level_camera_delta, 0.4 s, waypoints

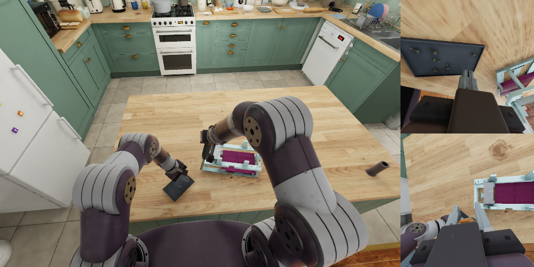R 33 617 479, -19 85 50, 98 19 5, 35. L -78 855 406, 43 90 -3, 62 -27 74, 2. Base. Camera 894, 0 76 65, 100 0 0

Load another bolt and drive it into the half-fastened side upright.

R488516486496491515490 L515499493469438478498 B500500500
